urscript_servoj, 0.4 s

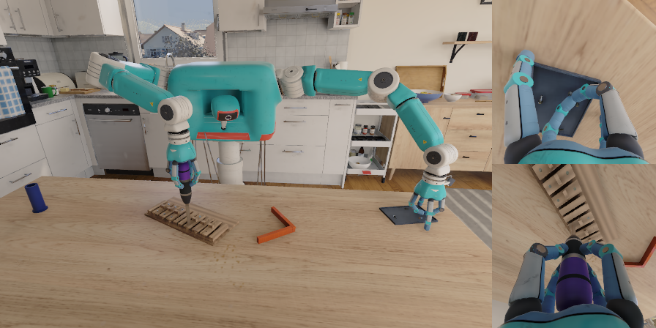R joints 100 29 -96 85 104 -70 -8, 467 -43 175, 1 1 -100, 17 98 1, 28, tips 0 -21 123, 20 0 122, 0 21 122, -20 0 122. L joints 56 86 -111 59 -45 46 38, 318 721 11, 0 0 -100, 28 96 0, 0, tips 0 5 110, 76 0 122, 0 -6 110, -76 0 122. Torso joints 447. Base. Camera 1140 234 535, -91 -12 -40, -13 99 -2
servoj([1.7440, 0.5100, -1.6695, 1.4874, 1.8100, -1.2235, -0.1390]) # right
rq_move(197) # right
set_thumb([0.000, -0.021, 0.123]) # right
set_index([0.020, 0.000, 0.122]) # right
set_middle([0.000, 0.021, 0.122]) # right
set_ring([-0.020, 0.000, 0.122]) # right
servoj([0.9741, 1.5041, -1.9376, 1.0275, -0.7778, 0.7975, 0.6621]) # left
rq_move(255) # left
set_thumb([0.000, 0.005, 0.110]) # left
set_index([0.076, 0.000, 0.122]) # left
set_middle([0.000, -0.006, 0.110]) # left
set_ring([-0.076, 0.000, 0.122]) # left
set_torso([0.447])
set_base([0.000, 0.000, 0.0000])

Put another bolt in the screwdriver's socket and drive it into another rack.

servoj([1.7387, 0.5083, -1.6730, 1.4872, 1.8068, -1.2189, -0.1394]) # right
rq_move(227) # right
set_thumb([-0.001, 0.002, 0.110]) # right
set_index([-0.006, -0.003, 0.107]) # right
set_middle([-0.005, -0.010, 0.102]) # right
set_ring([0.011, -0.003, 0.102]) # right
servoj([0.9743, 1.5031, -1.9375, 1.0260, -0.7776, 0.7984, 0.6623]) # left
set_thumb([0.000, 0.003, 0.108]) # left
set_index([0.080, 0.000, 0.120]) # left
set_middle([0.000, -0.003, 0.108]) # left
set_ring([-0.080, 0.000, 0.120]) # left
set_base([0.000, 0.000, -0.0005])
